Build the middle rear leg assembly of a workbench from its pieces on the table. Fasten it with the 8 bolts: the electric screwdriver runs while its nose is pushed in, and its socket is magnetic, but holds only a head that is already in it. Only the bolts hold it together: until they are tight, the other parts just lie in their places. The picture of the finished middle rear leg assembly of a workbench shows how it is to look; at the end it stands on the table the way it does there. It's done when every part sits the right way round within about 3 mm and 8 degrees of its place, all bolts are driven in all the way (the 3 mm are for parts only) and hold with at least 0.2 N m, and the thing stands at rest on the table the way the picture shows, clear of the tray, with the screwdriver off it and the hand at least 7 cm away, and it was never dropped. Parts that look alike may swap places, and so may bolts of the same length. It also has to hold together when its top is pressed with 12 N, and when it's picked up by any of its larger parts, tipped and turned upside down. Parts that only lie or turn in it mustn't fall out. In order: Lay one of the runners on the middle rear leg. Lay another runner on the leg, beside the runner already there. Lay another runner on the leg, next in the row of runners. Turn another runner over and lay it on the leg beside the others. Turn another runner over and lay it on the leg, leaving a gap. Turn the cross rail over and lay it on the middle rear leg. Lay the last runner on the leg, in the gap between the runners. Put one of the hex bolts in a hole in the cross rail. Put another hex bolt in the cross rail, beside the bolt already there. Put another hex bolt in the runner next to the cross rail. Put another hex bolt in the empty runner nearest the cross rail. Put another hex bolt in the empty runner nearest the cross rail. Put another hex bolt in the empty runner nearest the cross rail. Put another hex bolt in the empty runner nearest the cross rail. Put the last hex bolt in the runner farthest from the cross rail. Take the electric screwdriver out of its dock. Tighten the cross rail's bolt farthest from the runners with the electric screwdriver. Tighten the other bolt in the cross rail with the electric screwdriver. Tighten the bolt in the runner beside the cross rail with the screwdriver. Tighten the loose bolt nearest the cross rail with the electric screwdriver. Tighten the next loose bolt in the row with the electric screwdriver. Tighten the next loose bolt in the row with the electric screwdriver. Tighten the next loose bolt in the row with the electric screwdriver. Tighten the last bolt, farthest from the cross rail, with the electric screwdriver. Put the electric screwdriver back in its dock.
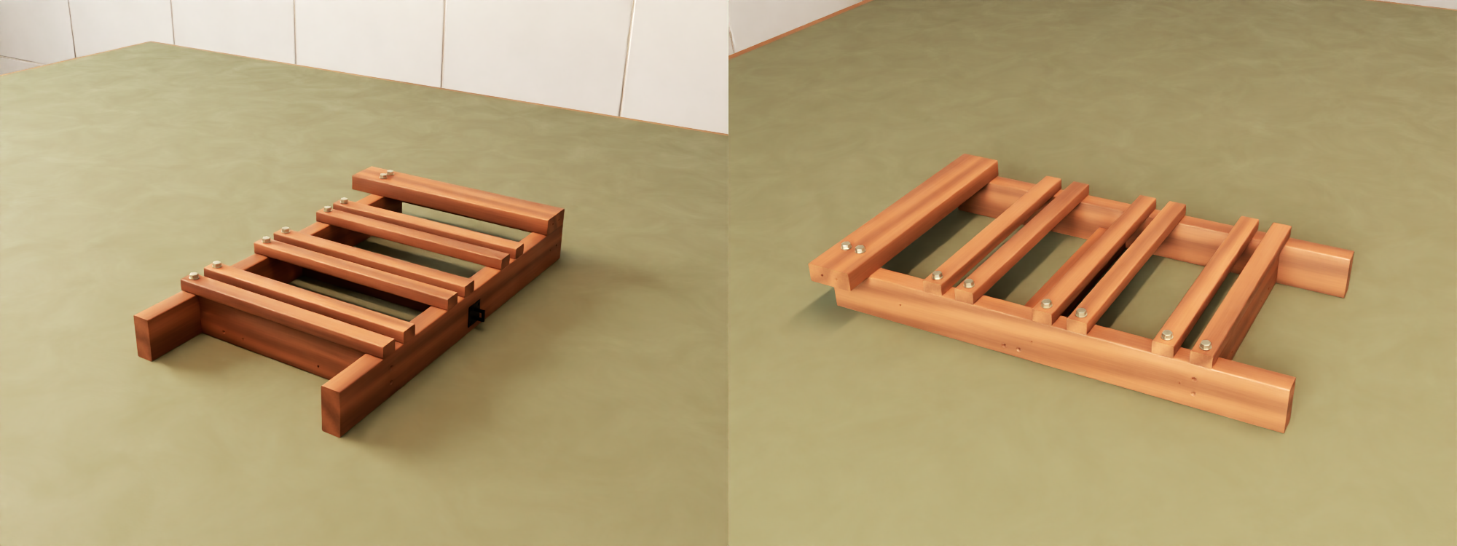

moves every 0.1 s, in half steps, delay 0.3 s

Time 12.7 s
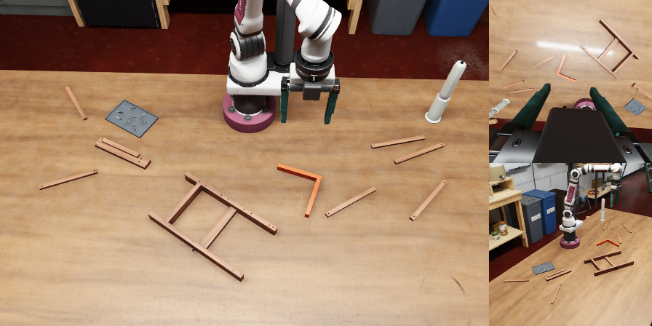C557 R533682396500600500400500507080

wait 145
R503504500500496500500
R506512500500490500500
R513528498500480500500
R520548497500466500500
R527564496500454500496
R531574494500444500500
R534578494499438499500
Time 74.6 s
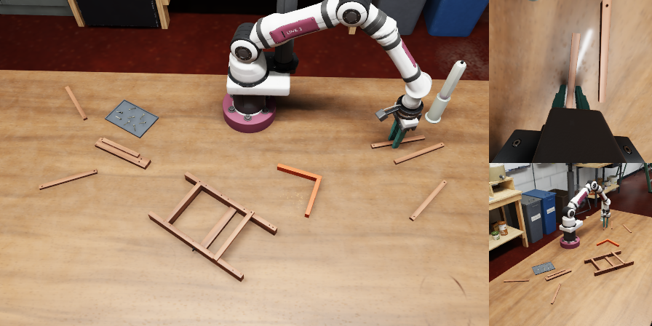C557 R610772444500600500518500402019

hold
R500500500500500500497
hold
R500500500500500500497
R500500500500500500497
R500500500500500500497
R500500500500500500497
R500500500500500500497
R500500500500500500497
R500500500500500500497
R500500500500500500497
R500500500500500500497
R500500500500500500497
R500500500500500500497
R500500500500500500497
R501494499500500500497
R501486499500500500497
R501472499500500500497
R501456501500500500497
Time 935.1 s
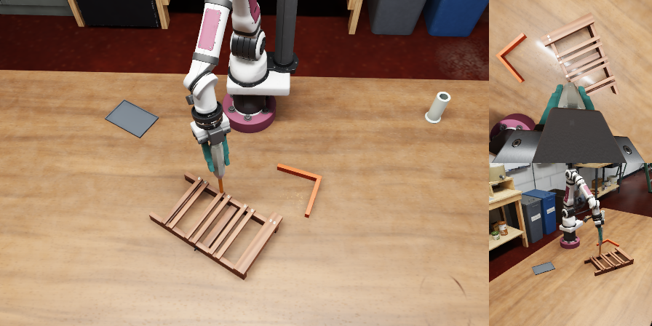C557 R483727398508598481410499457030

hold
hold
hold
hold
hold
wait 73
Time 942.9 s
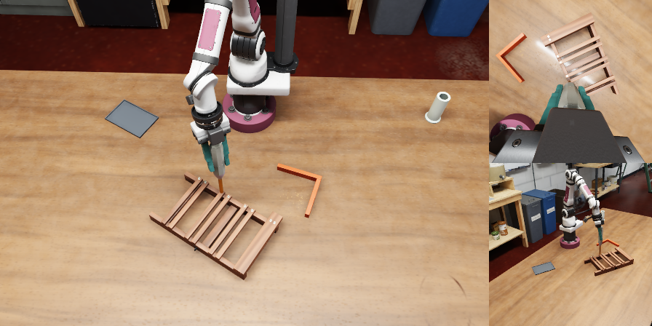C557 R483727398508598481410499457030

R500504500
hold
hold
R500504500
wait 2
R500504500
hold
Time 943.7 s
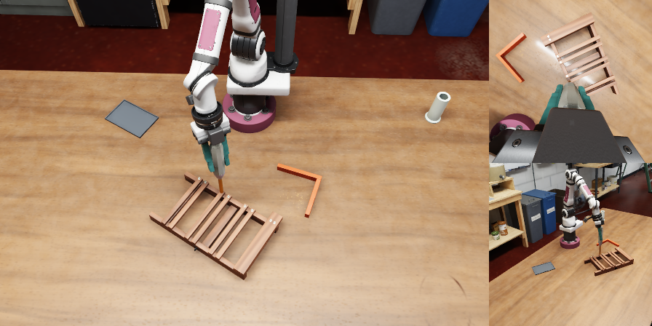C557 R483728398508598481410499457030

hold
hold
hold
R499504501
hold
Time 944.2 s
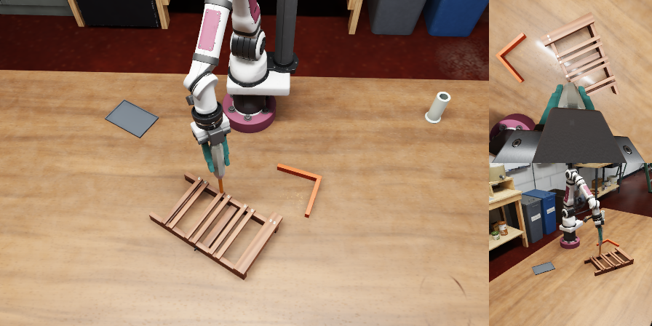C557 R483728398508598481410499457030

hold
R500504500
hold
hold
hold
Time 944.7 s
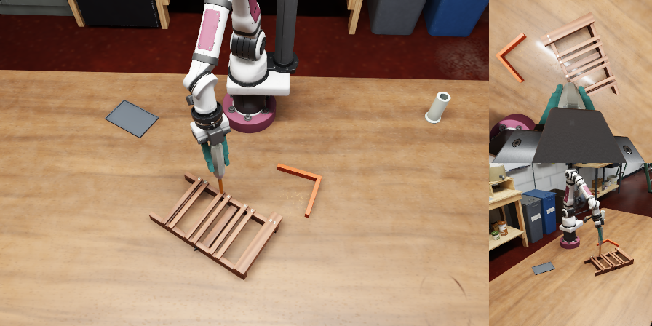C557 R483728398508598480410499457030

hold
hold
hold
R500504500
hold
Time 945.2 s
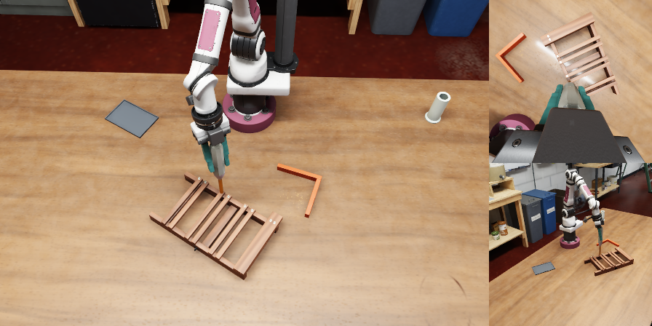C557 R483728398508598480410499457030

hold
hold
R500504500
hold
hold
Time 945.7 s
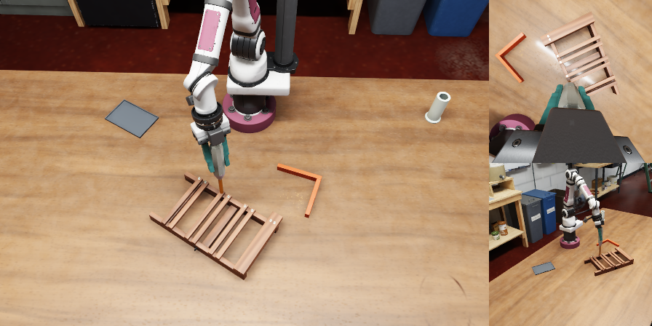C557 R483728398508598480410499457030

R500504500
hold
hold
hold
hold
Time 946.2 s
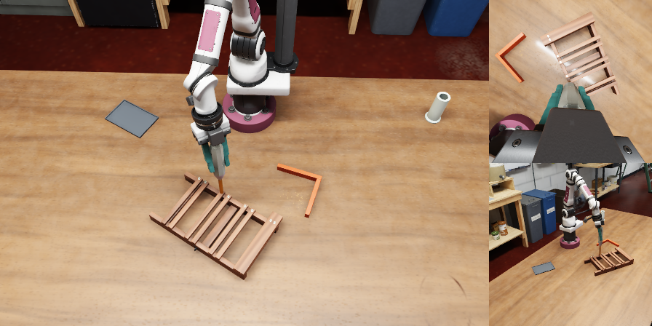C557 R483728398508598481410499457030

hold
hold
hold
hold
hold
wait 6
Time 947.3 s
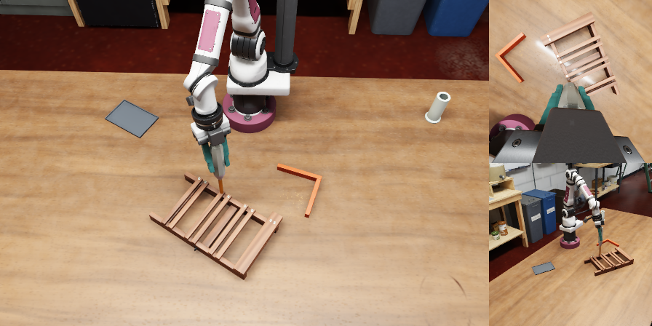C557 R483728398508598481410499457030

R499500499501502499500
R493500496503502494500
R487500493506500491500
R482500490507500487500
R476500490508500483500
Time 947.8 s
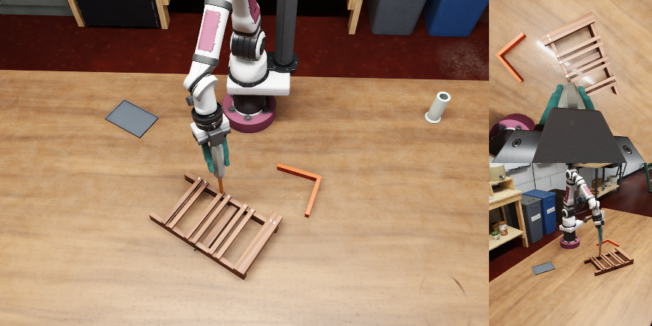C557 R483728398508598481410499457030

R470502487508502480500
R470504485508502480500
R470506485508500480500
R470506485508500480500
R473506485507502482500
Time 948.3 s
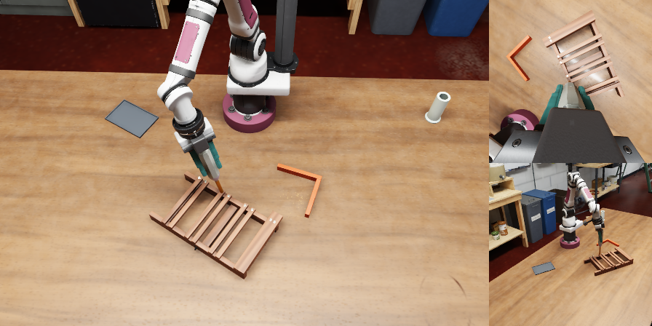C557 R478728396523597489411517457030

R476506485504502482500
R482502490503502486500
R490498493501502493500
R499488499499500501500
R504480504494500509500
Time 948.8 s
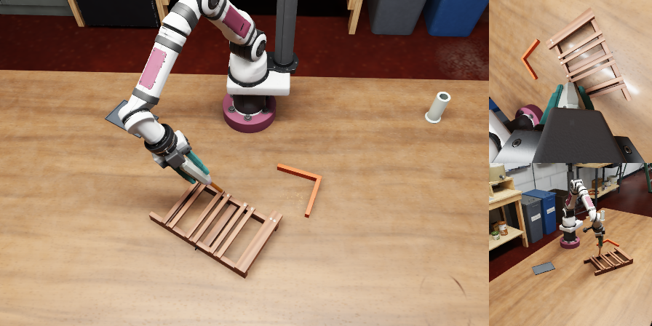C557 R470730392543590499417539460030

R507476513492500517500
R509478520490500521500
R509482525490500521500
R504486530490500524500
R503488531490498524500
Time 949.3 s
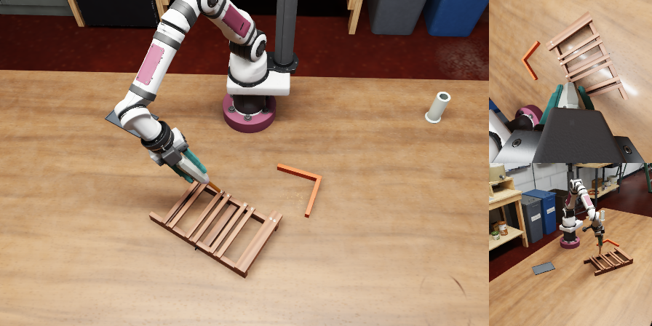C557 R470727392539592496415535460030

R504490532490498524500
R506492528492498520500
R503494523492500517500
R502496516494500511500
R501496510
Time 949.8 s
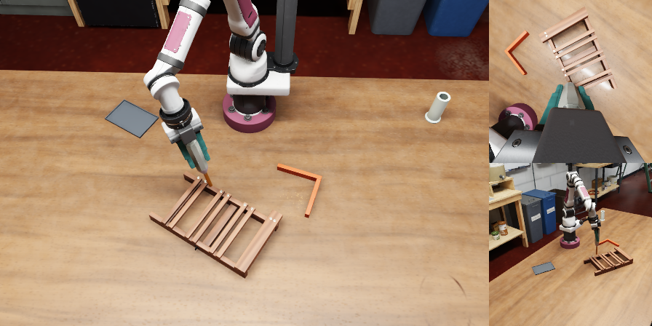C557 R472724400518597486410510457030

R501498504500500503500
hold
hold
hold
hold
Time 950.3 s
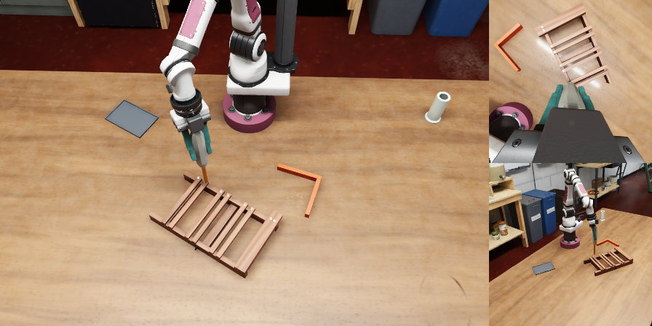C557 R472723404509598481410500457030

hold
hold
hold
hold
hold
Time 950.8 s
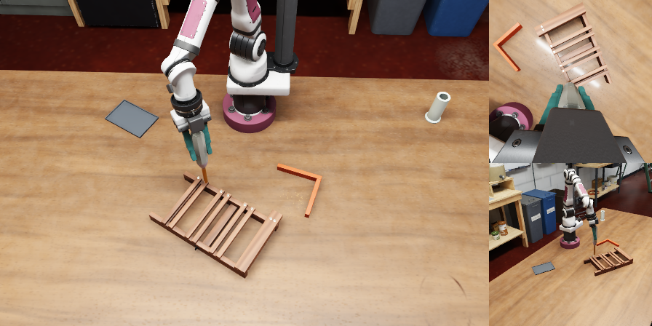C557 R472723404509598481410500457030

hold
hold
hold
hold
hold
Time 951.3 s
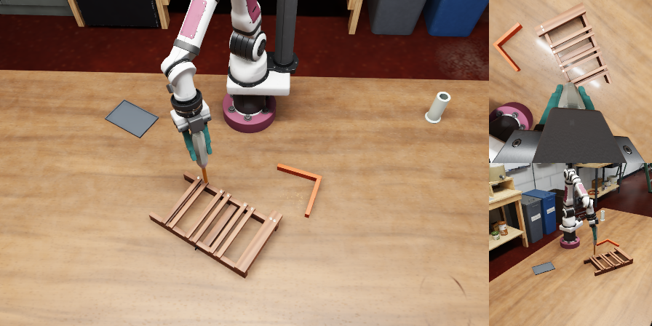C557 R472723404509598481410500457030

hold
hold
hold
hold
hold
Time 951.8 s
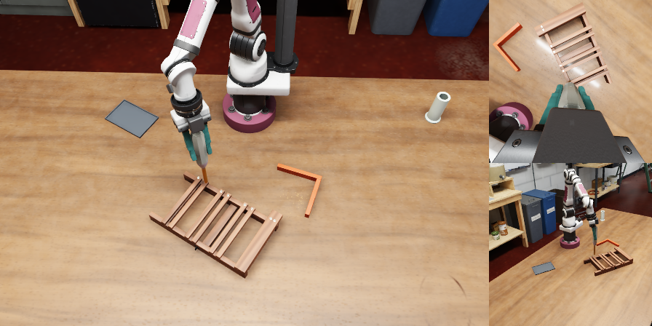C557 R472723404509598481410500457030

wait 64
R499498501
R499500504
R497502506
R496504510
R496506510
R497506509
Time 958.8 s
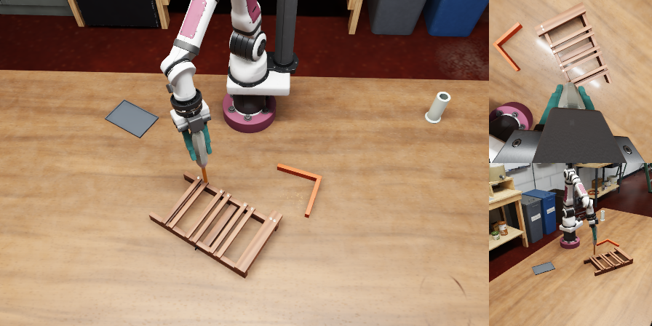C557 R472723404509598481410500457030

hold
hold
hold
hold
hold
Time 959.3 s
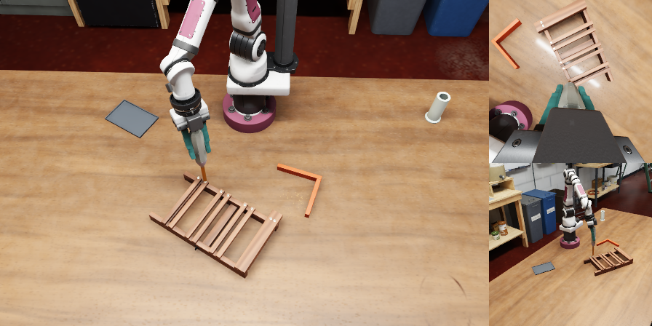C557 R471725406509598481410500457030

hold
hold
hold
hold
hold
hold
R499498499
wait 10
R500500500
R500502500
R500502500
R499502501
R499502501
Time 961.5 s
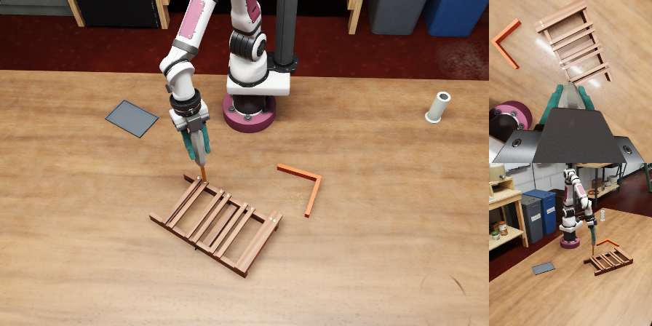C557 R471725406509598481410500457030

R500504500
hold
R500504500
hold
R500504500
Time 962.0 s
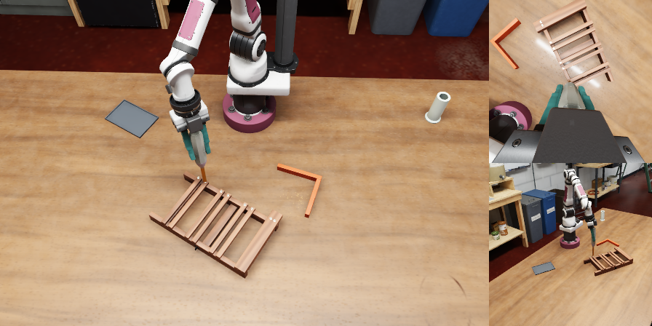C557 R471726406509598481410500457030

hold
R500504500
hold
R500506500
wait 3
R500506500
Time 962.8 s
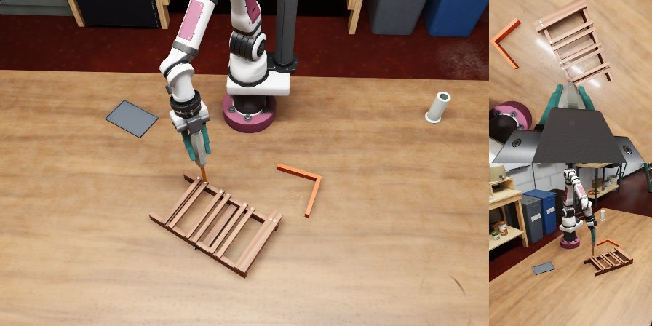C557 R471726406509598482410500456030

hold
hold
hold
hold
R500504500
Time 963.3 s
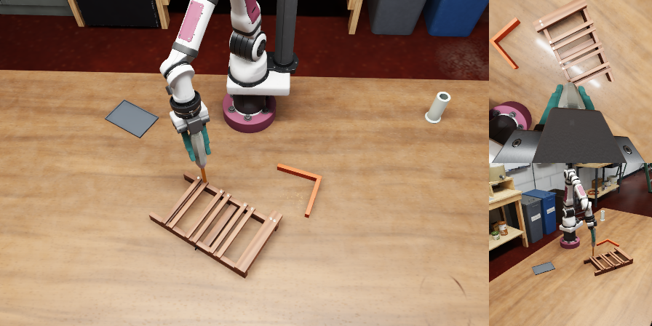C557 R471727406509598482410500457030

R500506500
hold
hold
hold
R500506500
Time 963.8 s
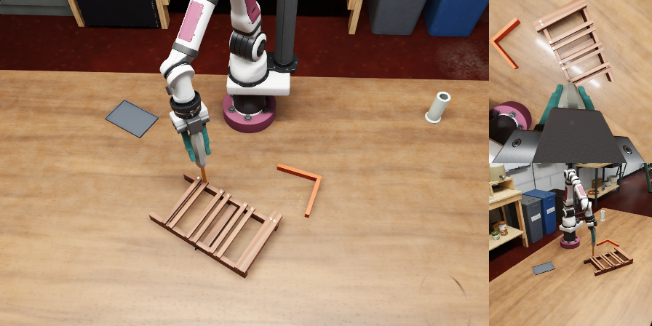C557 R471727406509598482410500457030

hold
hold
hold
hold
hold
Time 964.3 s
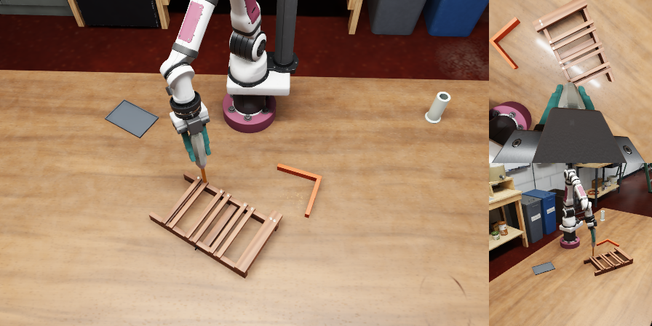C557 R471727406509598482410500457030

hold
hold
hold
hold
hold
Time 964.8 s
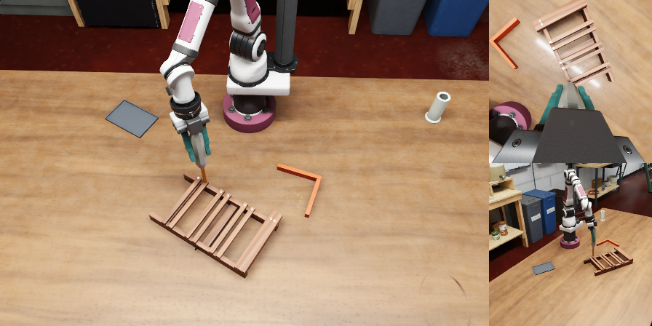C557 R471727406509598482410500457030

hold
hold
hold
hold
hold
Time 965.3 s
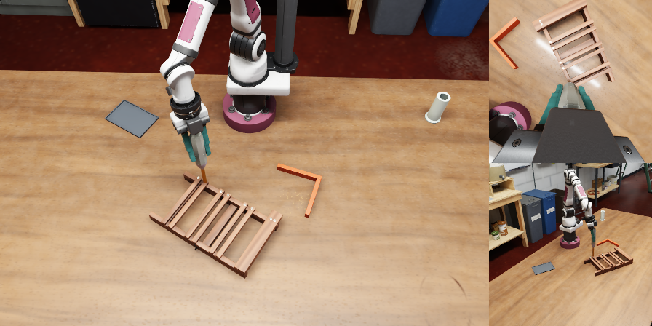C557 R471727406509598482410500457030

hold
hold
hold
hold
hold
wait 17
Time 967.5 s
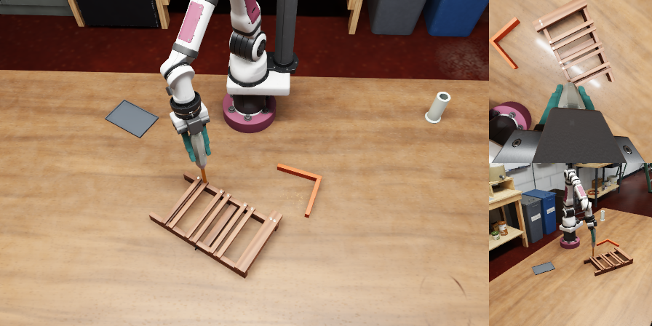C557 R471727406509598482410500457030

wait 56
R500506503
hold
hold
R500504500
hold
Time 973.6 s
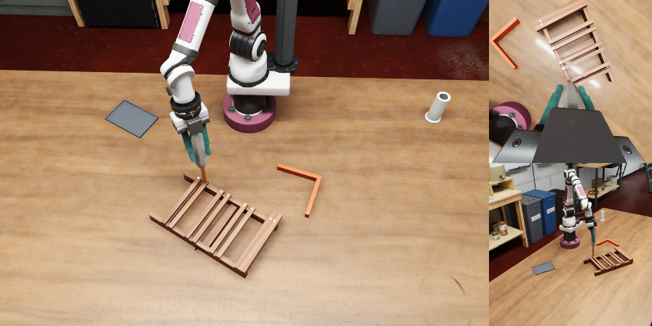C557 R471728406509598481410500457030

hold
hold
R500506500
hold
hold
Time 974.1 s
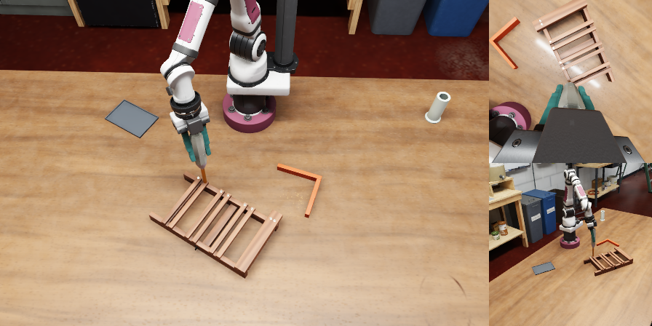C557 R471727406509598481410500457030

hold
hold
hold
R500506500
hold
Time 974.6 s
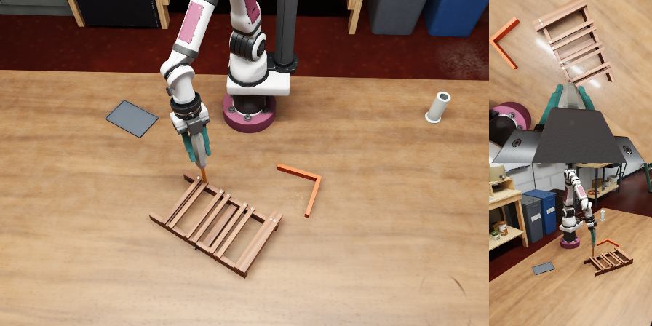C557 R471728406509598481410500457030

hold
hold
hold
hold
hold
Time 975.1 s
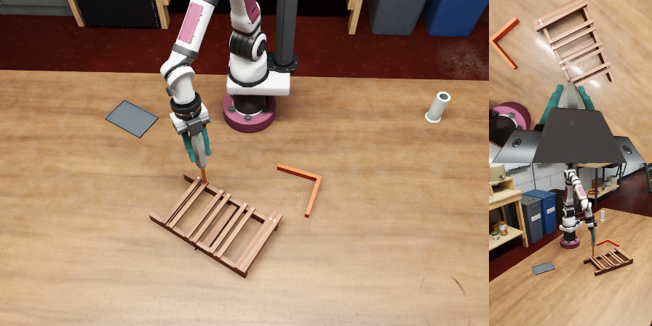C557 R471728406509598481410500457030

R501504501
hold
hold
R500504500
hold
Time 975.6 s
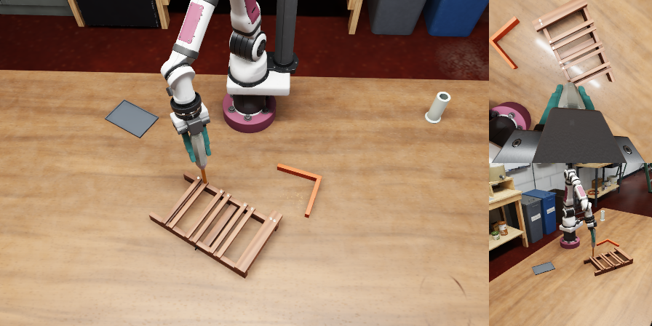C557 R471728406509598481410500457030

hold
hold
R500504500
hold
hold
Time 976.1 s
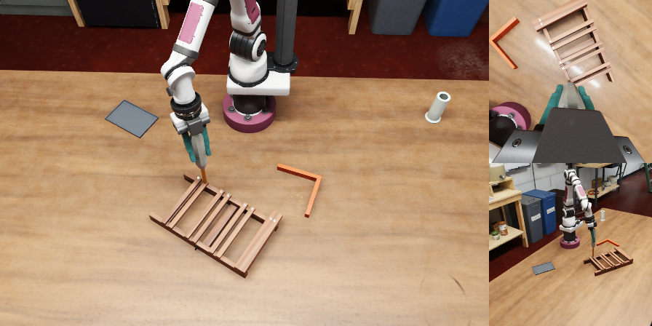C557 R471728406509598481410500457030

hold
R500506500
hold
R500506500499500501500
R500504500
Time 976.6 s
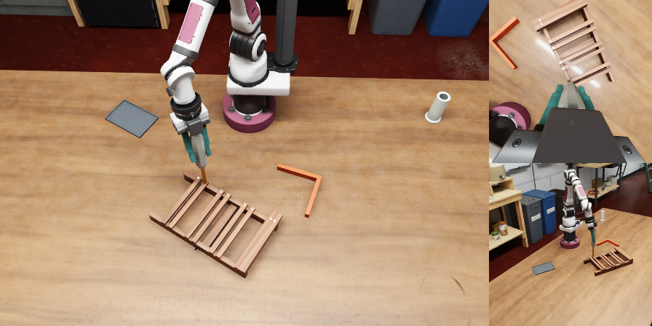C557 R471728406509598481410500456030

hold
hold
hold
hold
hold
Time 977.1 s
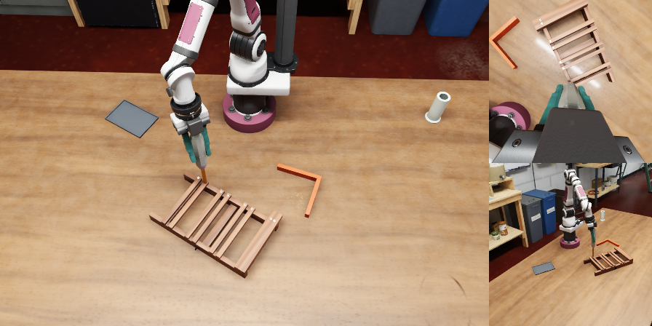C557 R471728406509598481410500456030

hold
hold
hold
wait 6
R499502499500500500500
R496500499501500499500
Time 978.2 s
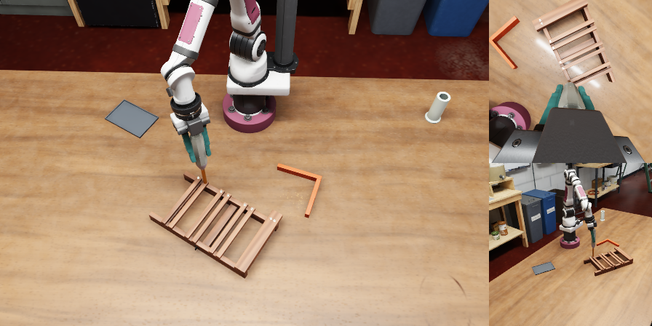C557 R471728406509598481410500456030

R490500496503500494500
R486500494506500489500
R482502490508500486500
R479504487508500483500
R473504487508500480500
R470506487508502480500
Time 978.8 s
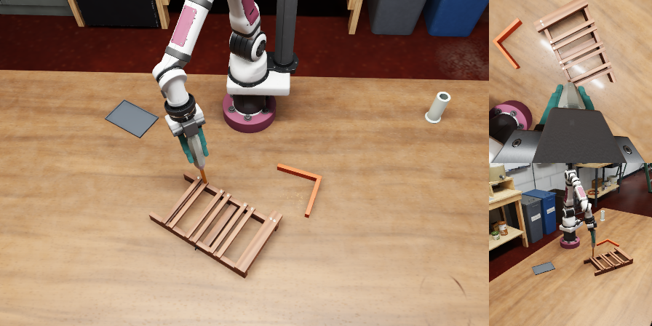C557 R469728405515598484410506456030

R469508486508502480500
R472508486508500480500
R473508487507500482500
R477506489506502486500
R484500490504502490500
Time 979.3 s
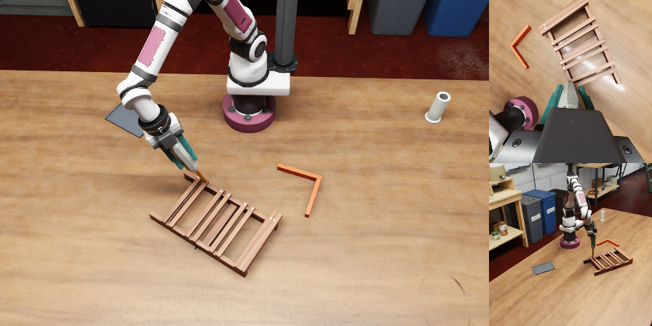C557 R462729402534594494414529458030

R494492494
R503484500496500504500
R509480506492498511500
R514476511492498517500
R519478515490496521500
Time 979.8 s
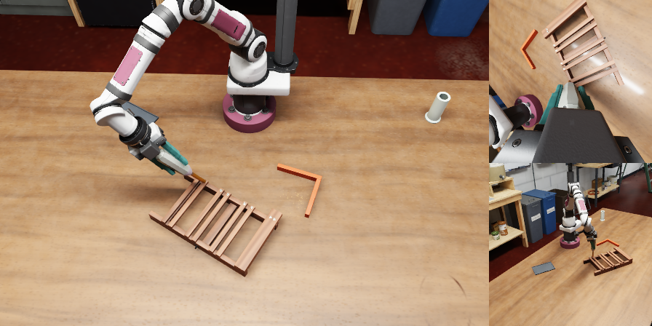C557 R458729400546589500418542461030

R521484518489494523500
R523488520487494521500
R521490521487494521500
R519494521489492523500
R516492518492494520500
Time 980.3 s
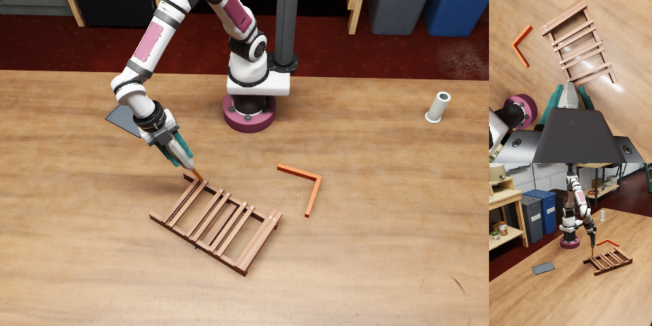C557 R462725403530595492414523455030

R513494515493496516500
R509496508496496510500
R504498504
R501498501
hold
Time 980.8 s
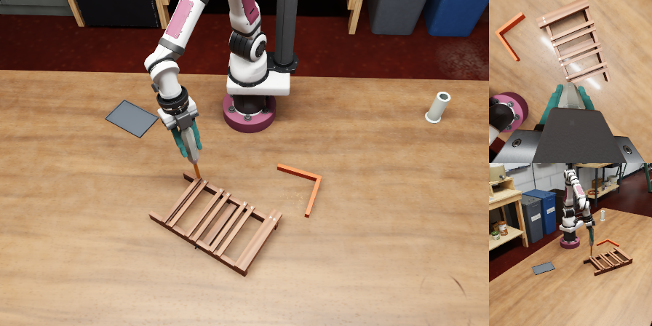C557 R466723408512598483414502449030

hold
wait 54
R499498501499500501500
R499500501
R497502506
R497504509
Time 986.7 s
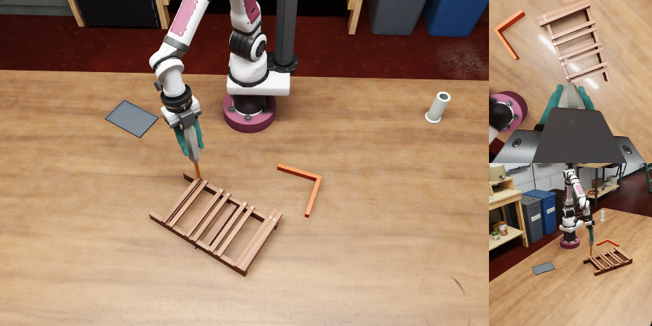C557 R467723408511598483414500448030

R499502507499500501500
R499502504
R500500503
hold
hold
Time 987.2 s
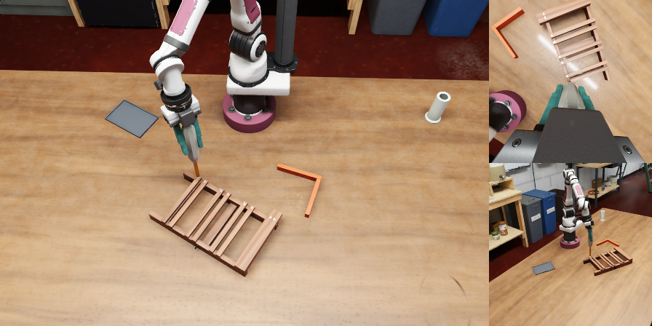C557 R466724410510598482414499448030

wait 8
R499502501
hold
R499502501
R500502500
hold
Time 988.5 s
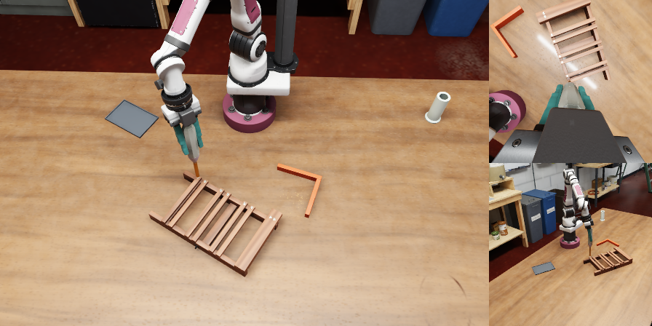C557 R466725410510598482414499448030

hold
R499498501
hold
R499500501
R500502500
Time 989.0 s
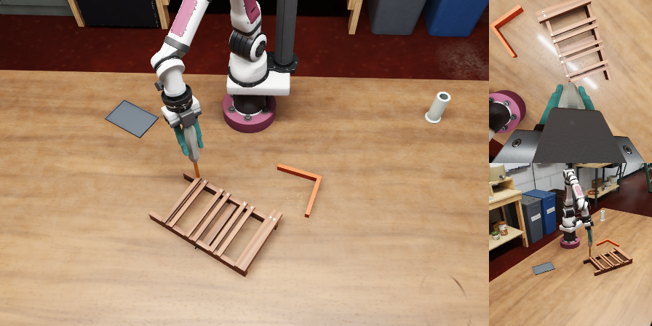C557 R466726410510598482414499448030

hold
hold
R500504500
hold
hold
R500504500
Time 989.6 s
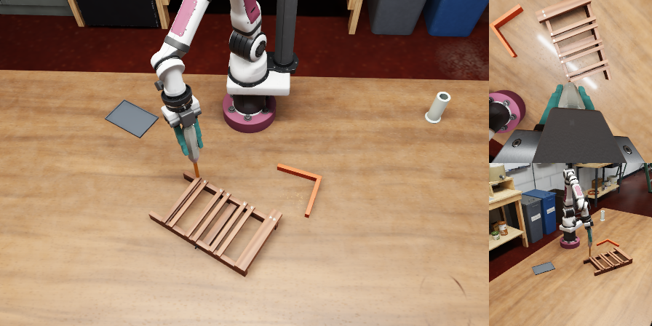C557 R466726410510598482414499448030

hold
R500504500
R500504500
R500506500
hold
R501504501
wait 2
